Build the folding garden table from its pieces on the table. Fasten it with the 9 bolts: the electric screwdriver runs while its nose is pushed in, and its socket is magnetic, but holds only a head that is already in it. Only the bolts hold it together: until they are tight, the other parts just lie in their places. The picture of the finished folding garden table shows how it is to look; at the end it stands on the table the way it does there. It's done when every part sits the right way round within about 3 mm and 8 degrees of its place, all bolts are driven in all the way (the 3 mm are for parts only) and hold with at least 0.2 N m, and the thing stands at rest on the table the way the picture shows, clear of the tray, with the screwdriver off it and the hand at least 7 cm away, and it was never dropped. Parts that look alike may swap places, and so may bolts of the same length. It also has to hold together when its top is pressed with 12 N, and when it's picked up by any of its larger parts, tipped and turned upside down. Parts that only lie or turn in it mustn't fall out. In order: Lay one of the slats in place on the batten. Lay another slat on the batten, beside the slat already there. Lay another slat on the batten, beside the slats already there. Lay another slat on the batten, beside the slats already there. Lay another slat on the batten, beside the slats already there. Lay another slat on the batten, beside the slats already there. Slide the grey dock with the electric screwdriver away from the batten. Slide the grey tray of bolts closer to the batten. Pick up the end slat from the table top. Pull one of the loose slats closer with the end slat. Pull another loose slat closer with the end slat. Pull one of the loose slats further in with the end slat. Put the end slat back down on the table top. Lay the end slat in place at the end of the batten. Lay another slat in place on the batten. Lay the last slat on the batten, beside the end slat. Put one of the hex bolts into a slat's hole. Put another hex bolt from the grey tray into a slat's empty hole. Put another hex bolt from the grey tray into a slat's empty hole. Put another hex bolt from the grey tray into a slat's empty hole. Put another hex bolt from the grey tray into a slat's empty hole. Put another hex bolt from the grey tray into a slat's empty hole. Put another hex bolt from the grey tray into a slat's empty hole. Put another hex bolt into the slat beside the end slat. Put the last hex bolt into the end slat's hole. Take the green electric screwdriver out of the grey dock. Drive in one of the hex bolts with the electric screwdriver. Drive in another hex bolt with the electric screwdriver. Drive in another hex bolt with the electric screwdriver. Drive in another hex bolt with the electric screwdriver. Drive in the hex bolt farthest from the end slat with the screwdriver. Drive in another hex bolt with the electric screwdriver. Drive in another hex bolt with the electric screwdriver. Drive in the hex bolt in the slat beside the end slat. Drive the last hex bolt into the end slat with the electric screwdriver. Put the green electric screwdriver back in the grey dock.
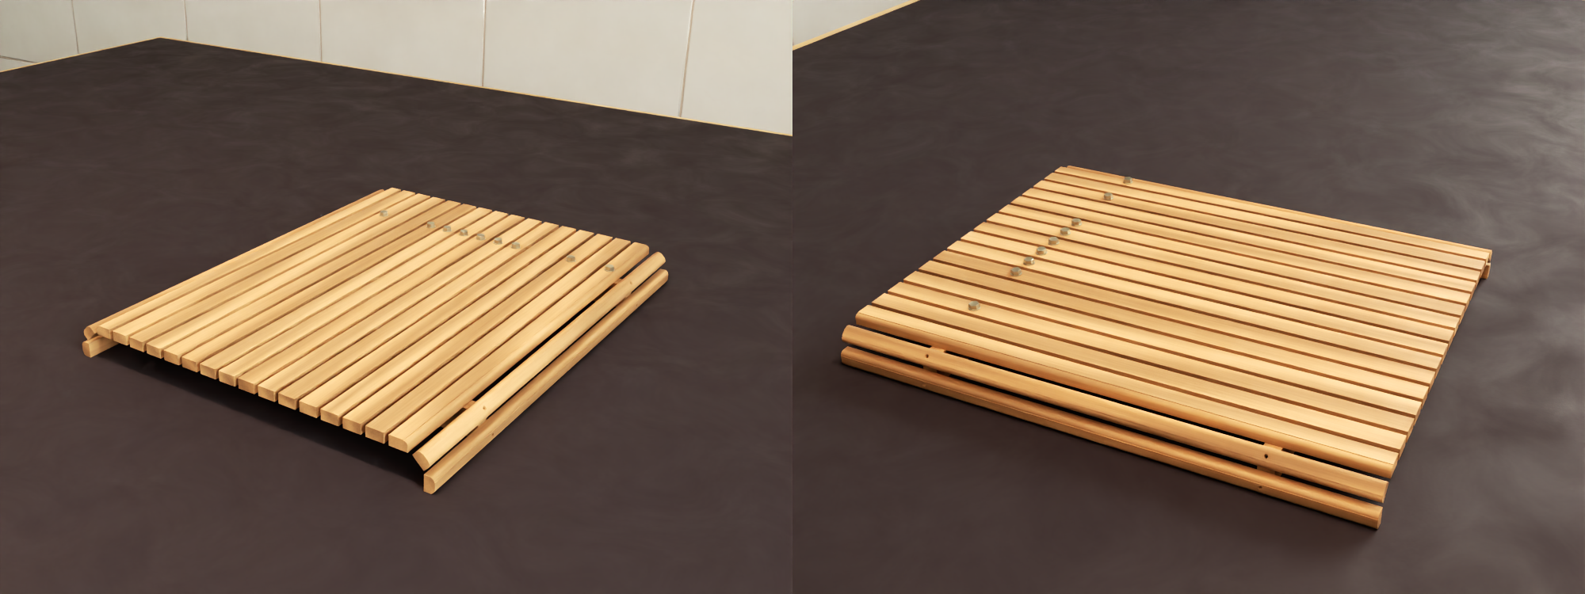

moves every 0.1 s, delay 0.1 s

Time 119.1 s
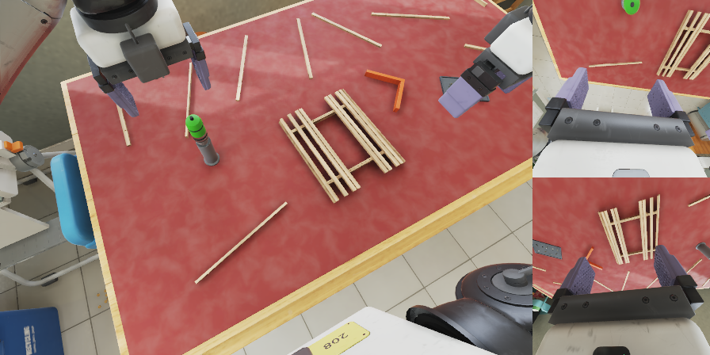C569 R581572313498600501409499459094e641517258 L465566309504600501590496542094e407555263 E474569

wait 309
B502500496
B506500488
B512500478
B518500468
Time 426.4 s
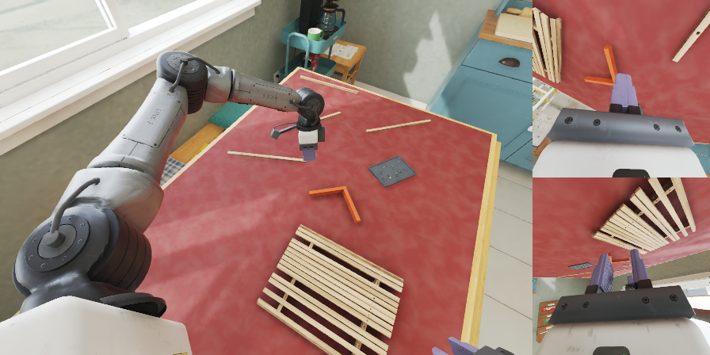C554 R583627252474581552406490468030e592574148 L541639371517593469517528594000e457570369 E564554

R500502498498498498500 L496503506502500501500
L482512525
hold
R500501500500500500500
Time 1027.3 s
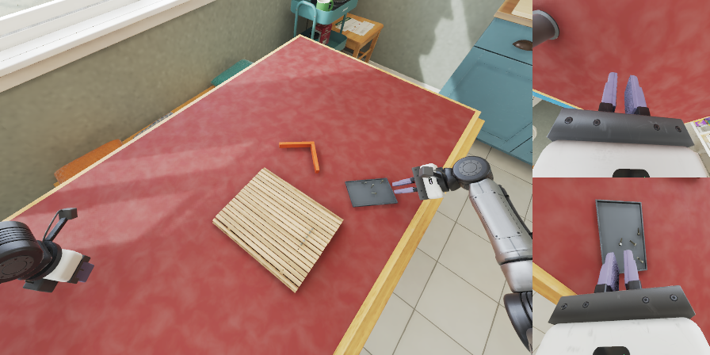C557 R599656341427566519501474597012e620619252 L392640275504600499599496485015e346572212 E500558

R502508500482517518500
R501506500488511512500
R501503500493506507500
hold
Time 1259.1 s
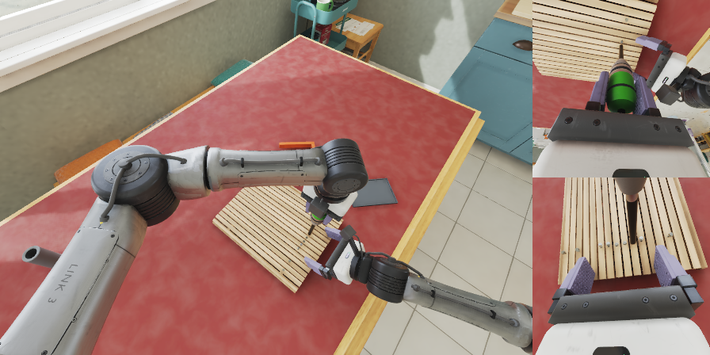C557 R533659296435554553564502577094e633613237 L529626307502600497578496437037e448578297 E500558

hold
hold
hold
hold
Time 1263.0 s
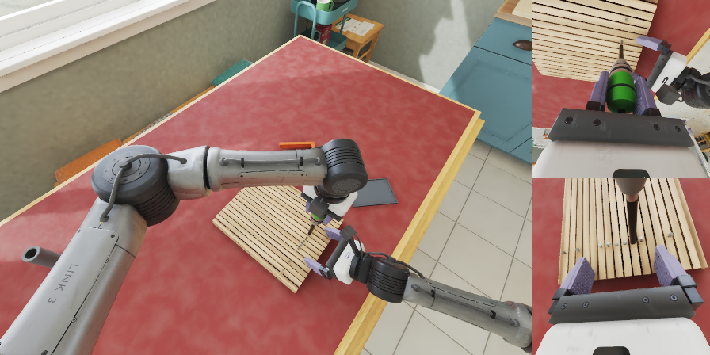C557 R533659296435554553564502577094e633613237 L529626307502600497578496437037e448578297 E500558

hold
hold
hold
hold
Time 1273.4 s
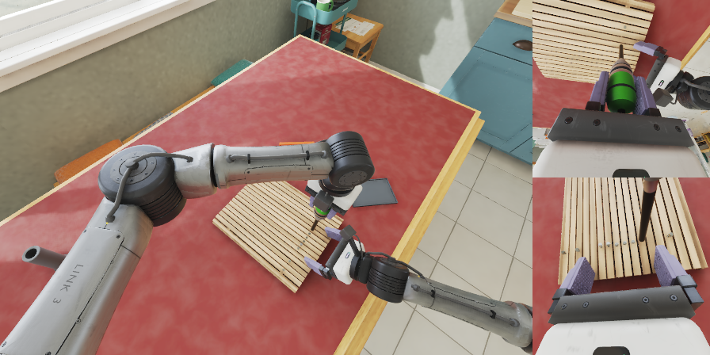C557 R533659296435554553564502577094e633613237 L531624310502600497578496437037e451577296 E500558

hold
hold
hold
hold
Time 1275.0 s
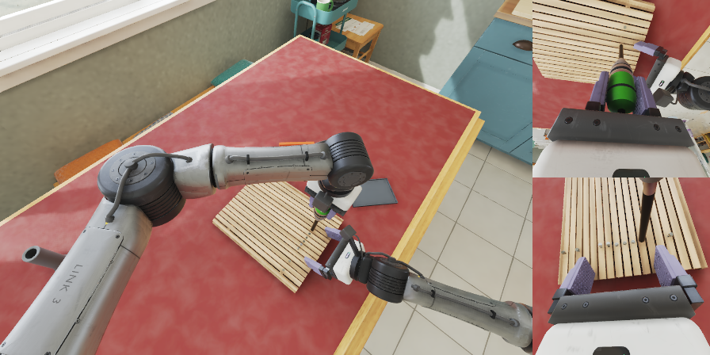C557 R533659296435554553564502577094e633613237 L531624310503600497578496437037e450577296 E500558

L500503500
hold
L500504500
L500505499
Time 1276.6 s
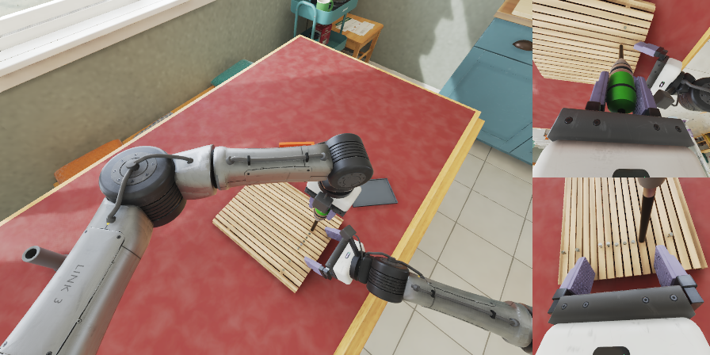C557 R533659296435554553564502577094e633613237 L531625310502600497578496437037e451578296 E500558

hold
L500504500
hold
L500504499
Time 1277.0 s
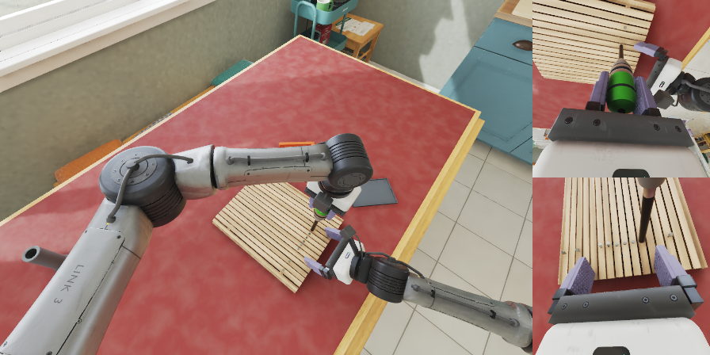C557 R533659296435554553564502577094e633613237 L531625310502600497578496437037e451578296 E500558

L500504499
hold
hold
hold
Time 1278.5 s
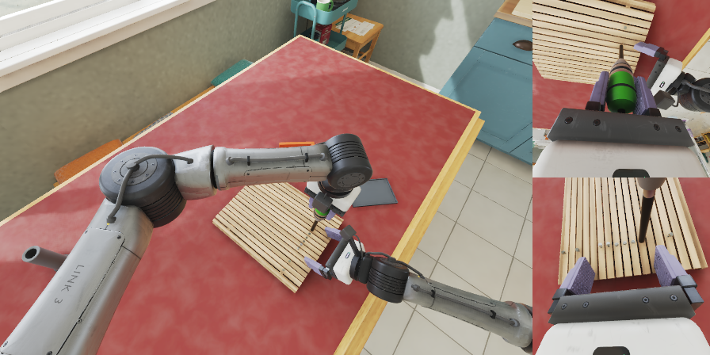C557 R533659296435554553564502577094e633613237 L531626310503600497578496437037e450578296 E500558

hold
hold
hold
L500501499
L500496499
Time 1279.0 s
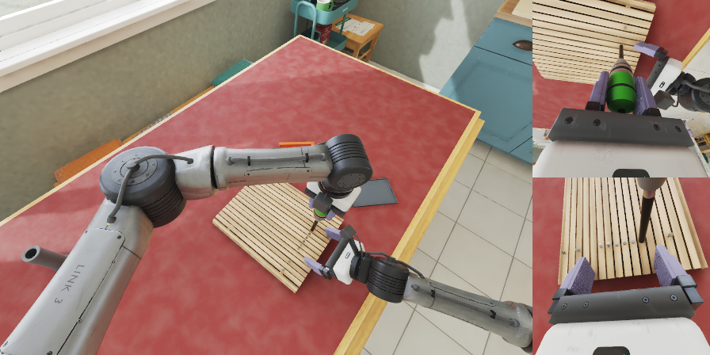C557 R533659296435554553564502577094e633613237 L531626310502600497578496437037e451578296 E500558

L500491501
L502487503
L506484510
L510489516
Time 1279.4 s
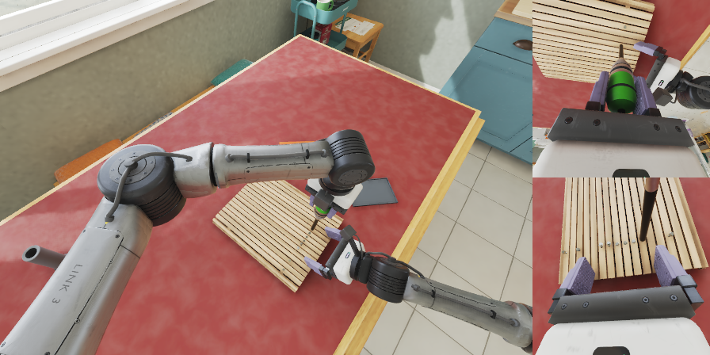C557 R533659296435554553564502577094e633613237 L531622310502600497578496437037e451576297 E500558

L512493519
L512494519
L508495513
L503497506
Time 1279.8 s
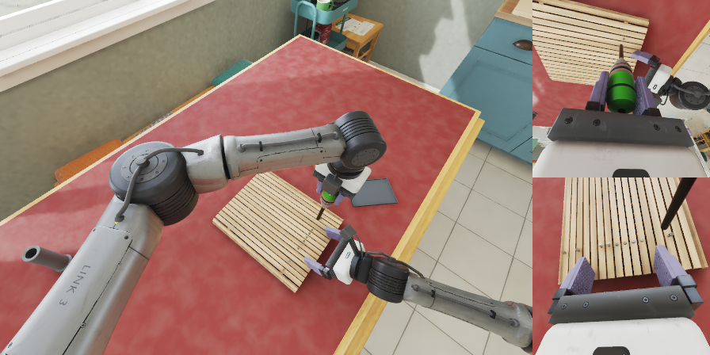C557 R533659296435554553564502577094e633613237 L536619317502600497578496437037e457574296 E500558

hold
hold
hold
hold
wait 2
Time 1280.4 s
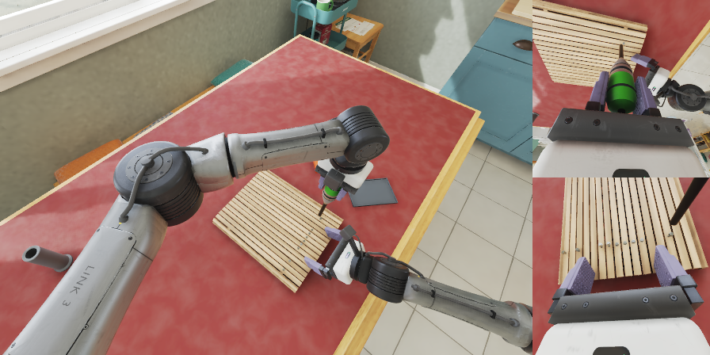C557 R533659296435554553564502577094e633613237 L536619319502600497578496437037e458574295 E500558

hold
hold
hold
hold
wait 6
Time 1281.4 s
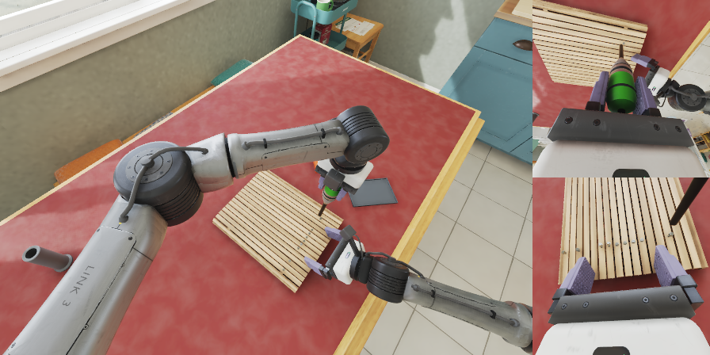C557 R533659296435554553564502577094e633613237 L536619319502600497578496437037e458574295 E500558

hold
L501500500
L503503499
L505507498
L505508498
L503506498
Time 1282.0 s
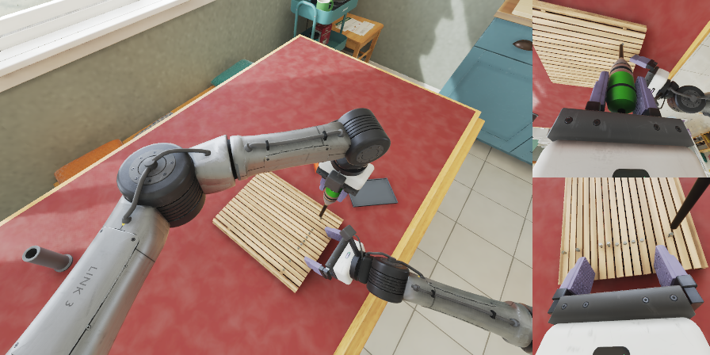C557 R533659296435554553564502577094e633613237 L538620319502600497578496437037e460575295 E500558

hold
hold
L500499500
hold
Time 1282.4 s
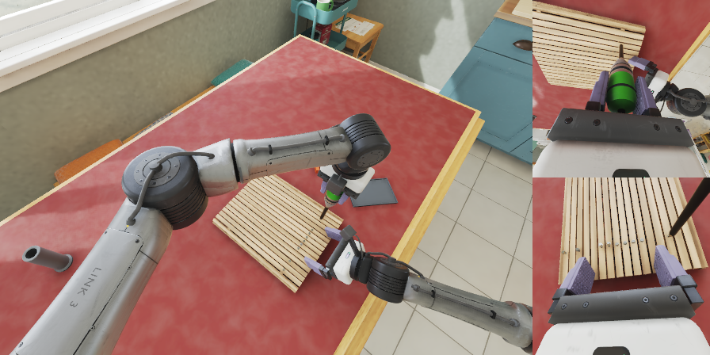C557 R533659296435554553564502577094e633613237 L538622318502600497578496437037e460576295 E500558

hold
hold
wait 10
L500500500
hold
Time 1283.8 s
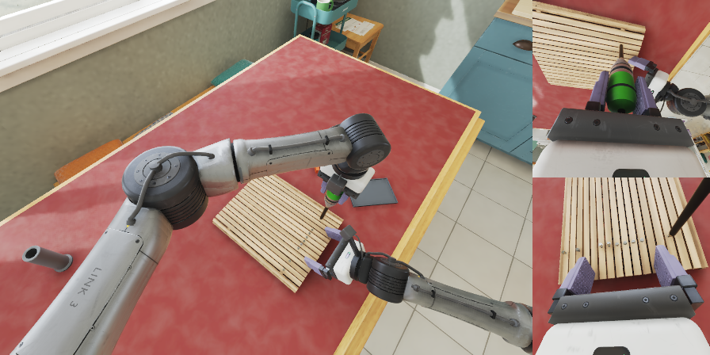C557 R533659296435554553564502577094e633613237 L538622318502600497578496437037e460576295 E500558

L500501500
L500502500
L500502500
L500501500
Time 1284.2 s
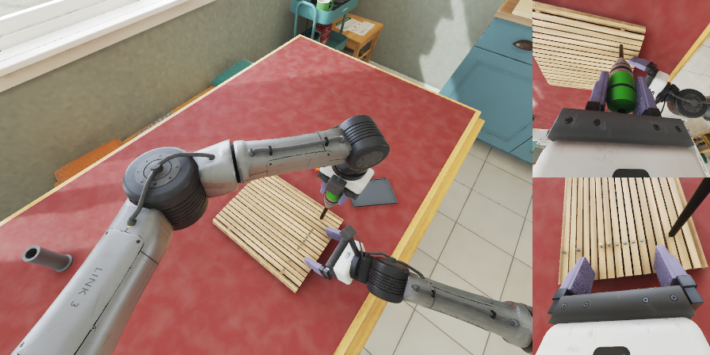C557 R533659296435554553564502577094e633613237 L538623318502600497578496437037e460577295 E500558

hold
L499499500
L499499500500500499500
L498500500
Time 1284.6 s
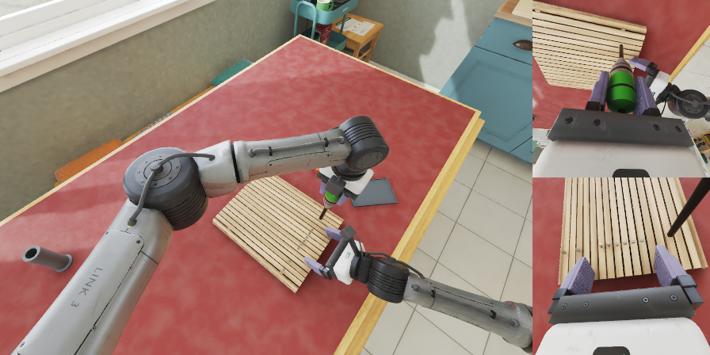C557 R533659296435554553564502577094e633613237 L538623318502600497578497437037e460577295 E500558

L498500500
L498499500
L499499500
hold
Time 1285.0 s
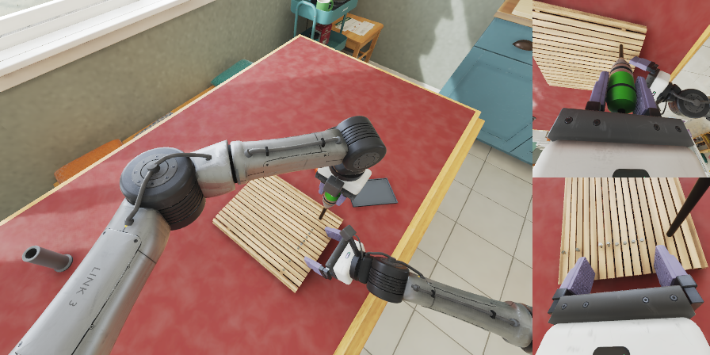C557 R533659296435554553564502577094e633613237 L537623318503600497578496437037e459577295 E500558

L501500500
L502500500
hold
L500500500500500500500
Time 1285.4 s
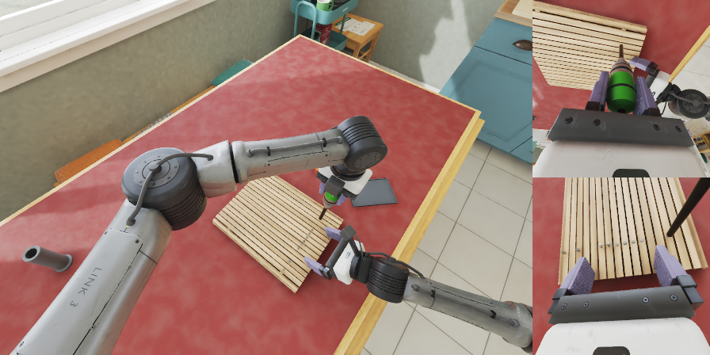C557 R533659296435554553564502577094e633613237 L538623318502600497578496437037e460577295 E500558

hold
hold
hold
hold
hold
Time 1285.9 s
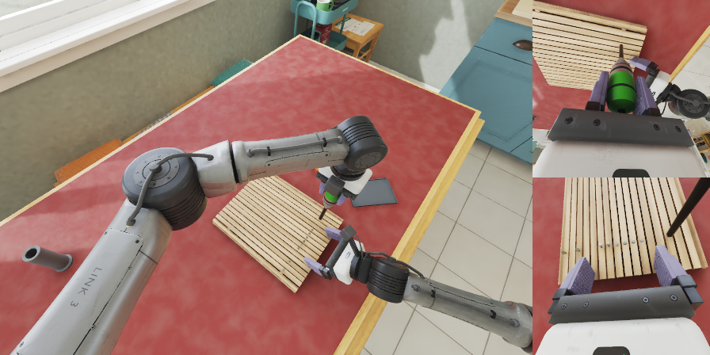C557 R533659296435554553564502577094e633613237 L538623318503600497578496437037e460577295 E500558

hold
hold
hold
hold
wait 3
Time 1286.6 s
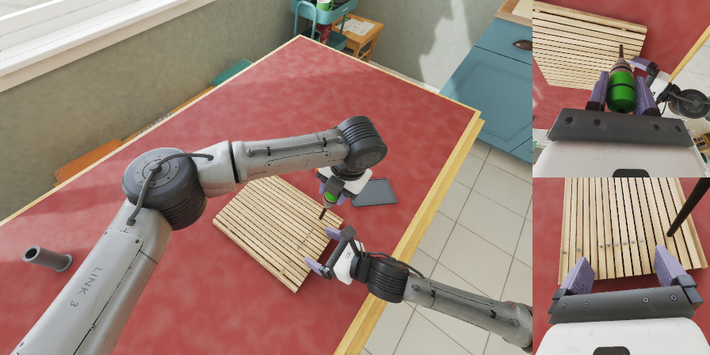C557 R533659296435554553564502577094e633613237 L538623318503600497578496437037e460577295 E500558

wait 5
L500501500
L500502500
L500503500
L500504500
L500504500
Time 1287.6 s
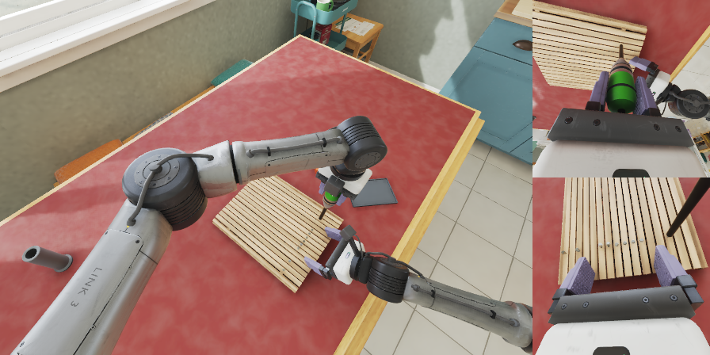C557 R533659296435554553564502577094e633613237 L538624318502600497578496437037e460577295 E500558

L500504499
L500504499
hold
hold
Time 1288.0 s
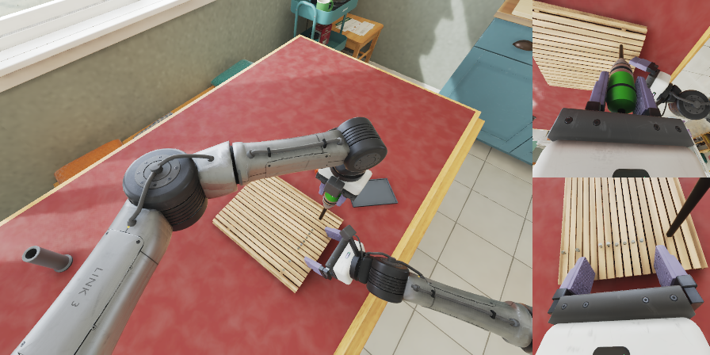C557 R533659296435554553564502577094e633613237 L538624318502600497578496437037e460578295 E500558

hold
hold
hold
hold
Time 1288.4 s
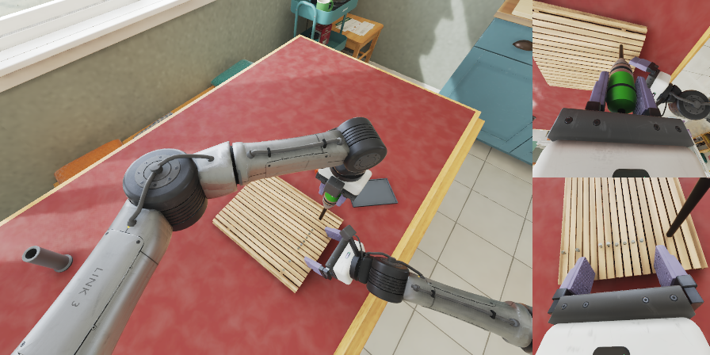C557 R533659296435554553564502577094e633613237 L538624318502600497578496437037e460578295 E500558

hold
hold
hold
hold
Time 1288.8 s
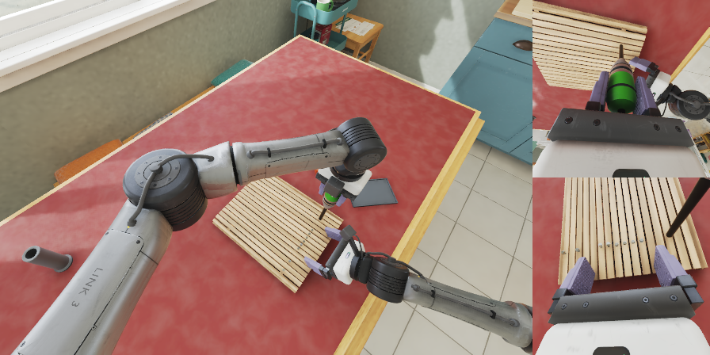C557 R533659296435554553564502577094e633613237 L538624318502600497578496437037e460578295 E500558

hold
hold
hold
hold
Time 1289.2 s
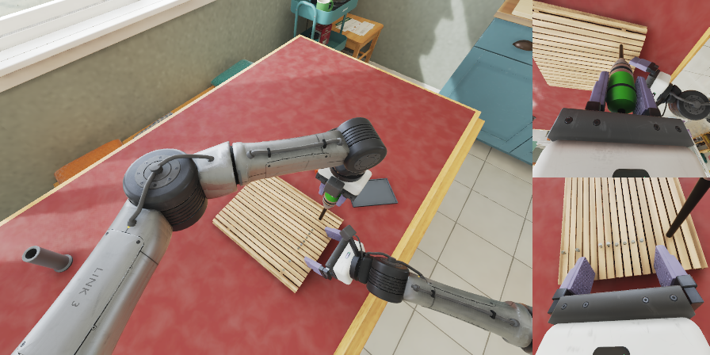C557 R533659296435554553564502577094e633613237 L538624318502600497578496437037e460578295 E500558

hold
L500503500
hold
L500504500
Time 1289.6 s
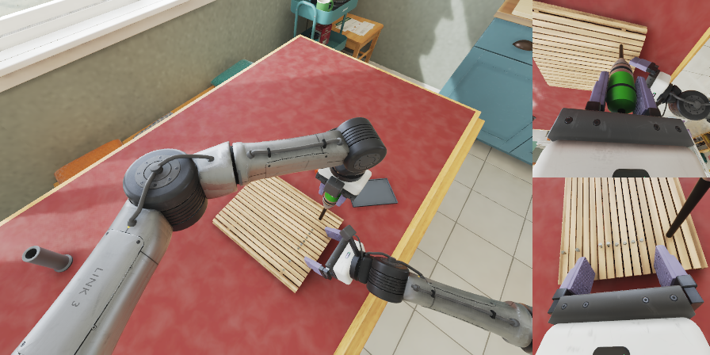C557 R533659296435554553564502577094e633613237 L538625318502600497578496437037e460578295 E500558

hold
L500504499
L500504499
hold
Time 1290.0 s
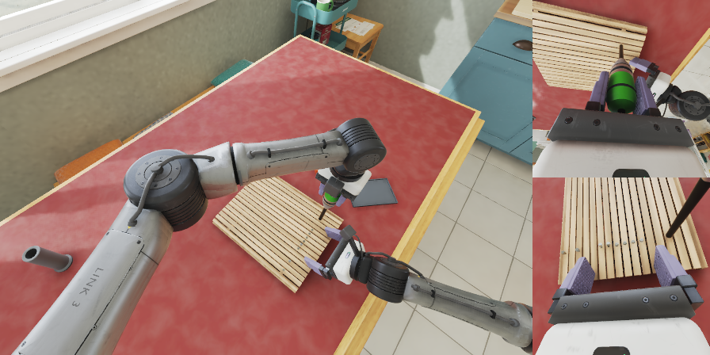C557 R533659296435554553564502577094e633613237 L538625318502600497578496437037e460578295 E500558

hold
hold
hold
hold
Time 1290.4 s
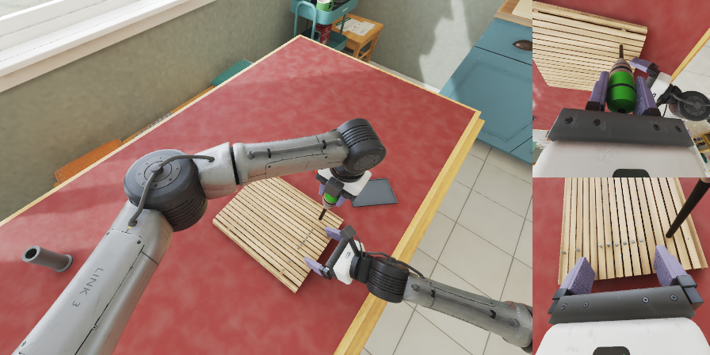C557 R533659296435554553564502577094e633613237 L538625318502600497578496437037e460578295 E500558

L500504500
hold
hold
hold
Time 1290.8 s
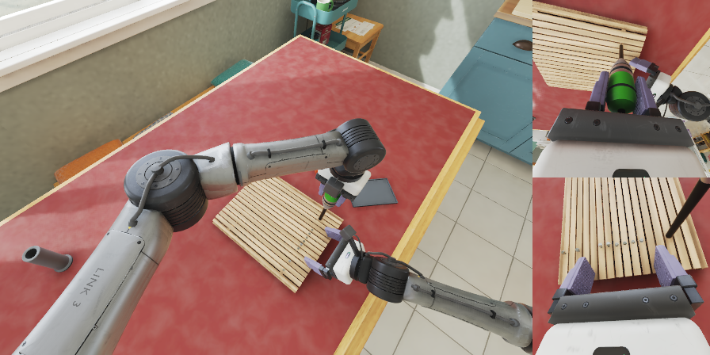C557 R533659296435554553564502577094e633613237 L538625318502600497578496437037e460578295 E500558

hold
L500504499
hold
hold
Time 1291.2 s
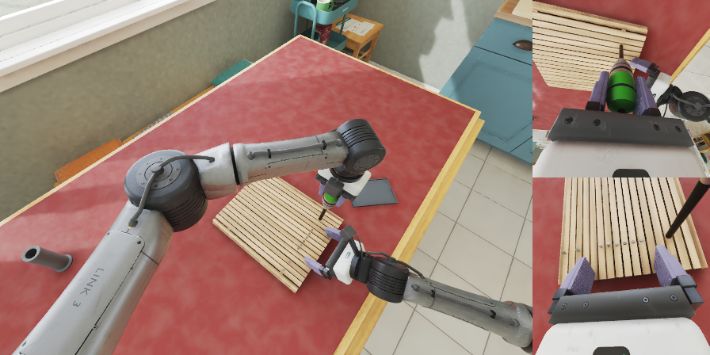C557 R533659296435554553564502577094e633613237 L538625318502600497578496437037e460578295 E500558

hold
hold
hold
hold
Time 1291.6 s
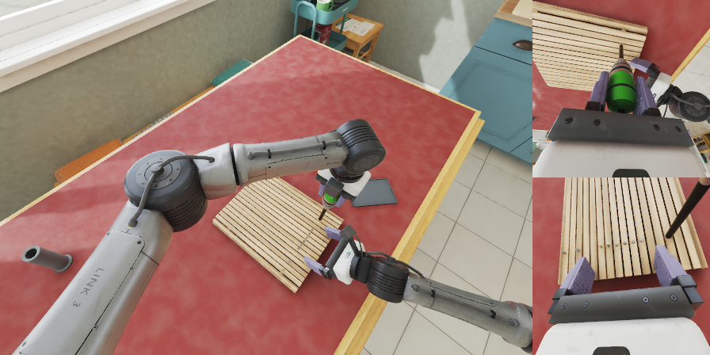C557 R533659296435554553564502577094e633613237 L538625318502600497578496437037e460578295 E500558

L500504500
hold
hold
L500504499
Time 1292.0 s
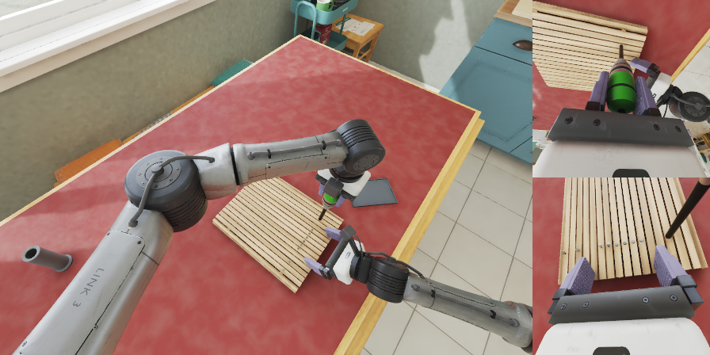C557 R533659296435554553564502577094e633613237 L538626318502600497578496437037e460578295 E500558

hold
hold
hold
hold
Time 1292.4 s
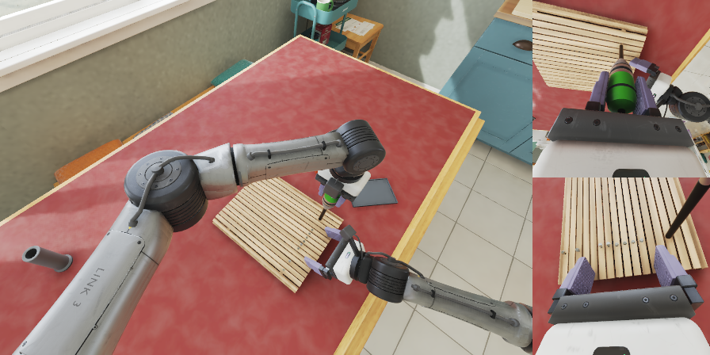C557 R533659296435554553564502577094e633613237 L538626318502600497578496437037e460578295 E500558

hold
hold
hold
hold
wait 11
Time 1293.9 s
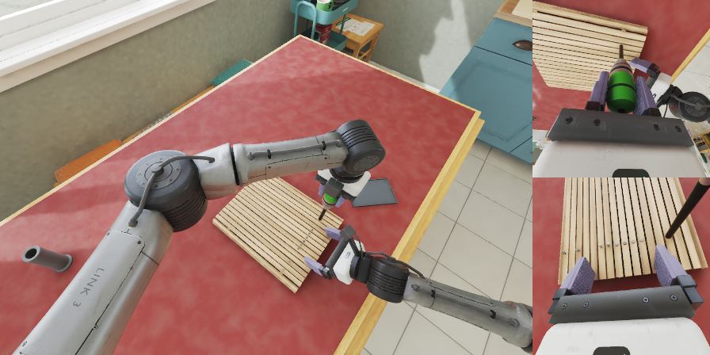C557 R533659296435554553564502577094e633613237 L538626318502600497578496437037e460578295 E500558

hold
hold
hold
hold
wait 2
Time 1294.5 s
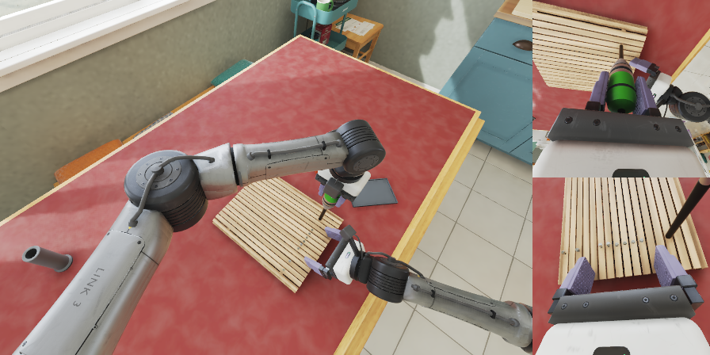C557 R533659296435554553564502577094e633613237 L538626318502600497578496437037e460578295 E500558

hold
hold
hold
hold
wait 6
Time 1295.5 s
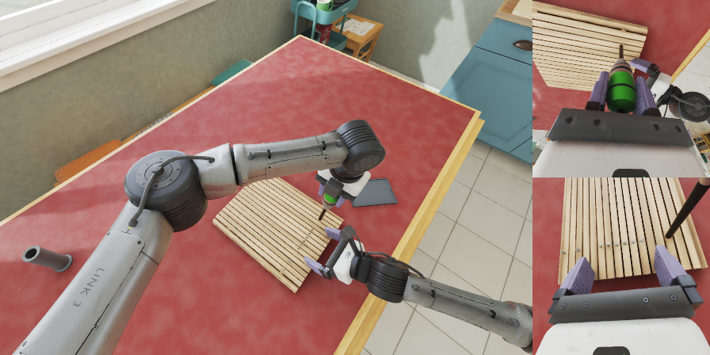C557 R533659296435554553564502577094e633613237 L538626318502600497578496437037e460578295 E500558

hold
hold
hold
hold
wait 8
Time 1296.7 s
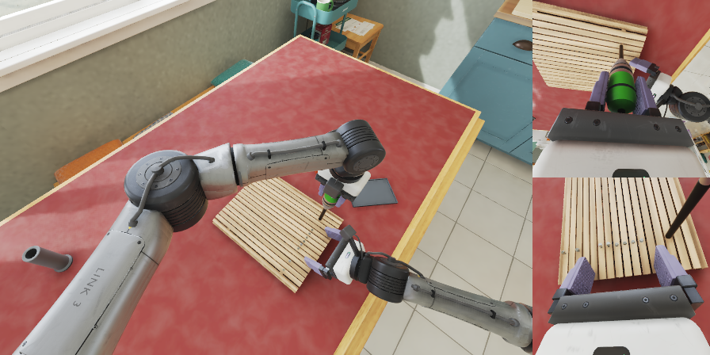C557 R533659296435554553564502577094e633613237 L538626318502600497578496437037e460578295 E500558

hold
hold
hold
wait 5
L500502500
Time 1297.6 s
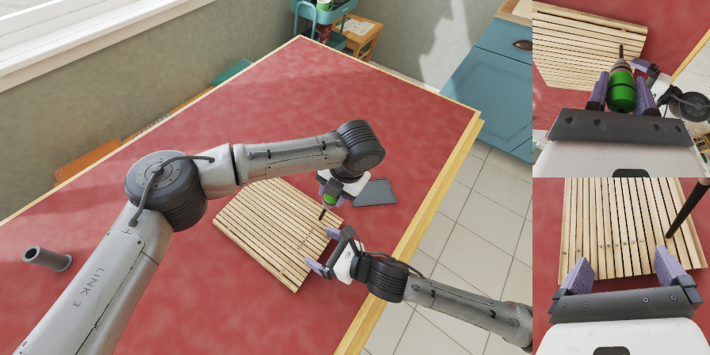C557 R533659296435554553564502577094e633613237 L538626318502600497578496437037e460578295 E500558

L500498500
L500493499e499493501
L498488497
L493485492
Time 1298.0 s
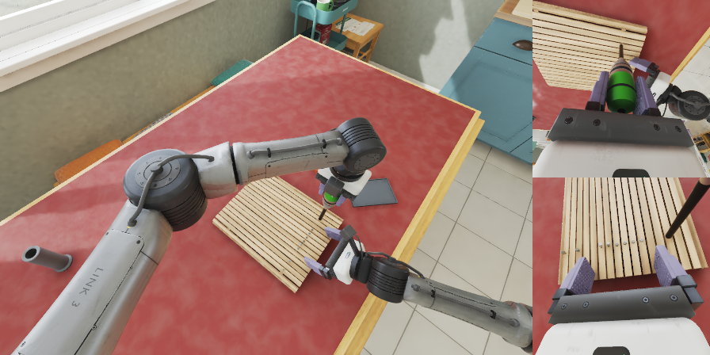C557 R533659296435554553564502577094e633613237 L538625318502600497578496437037e460577295 E500558

L486489485
L480494479
L479496477
L479496477
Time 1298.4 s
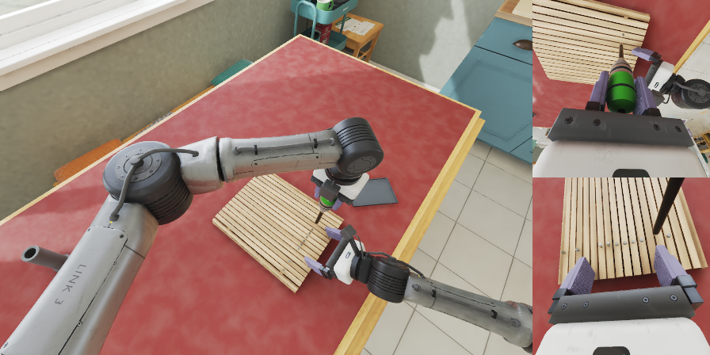C557 R533658296435554553564502577094e633612237 L533620312503600497578496437037e453575296 E500558

L480496478
L481496479
L483497481
L487497486
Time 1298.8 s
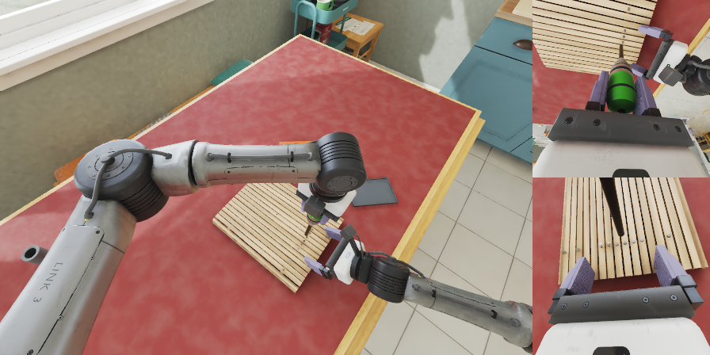C557 R533658296435554553564502577094e633612237 L524618303503600497578496437037e443575297 E500558

L494498493e494496500
hold
hold
hold
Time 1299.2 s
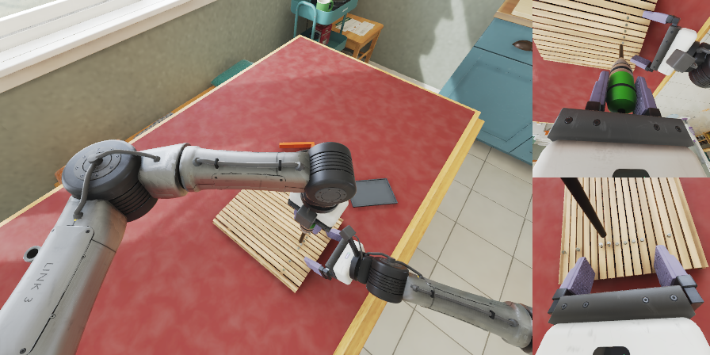C557 R533660296435555553564502577094e633613237 L521619299503600497578496437037e439575297 E500558

hold
hold
hold
hold
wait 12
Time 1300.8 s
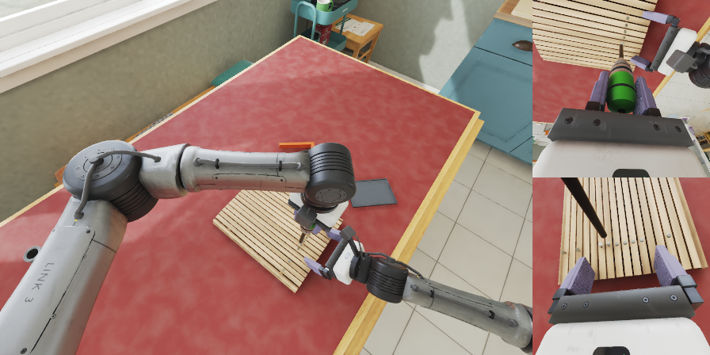C557 R533660296435554553564502577094e633613236 L521619299502600497578496437037e439576297 E500558

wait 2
L501503499
L503508499
L503509499
L501506499
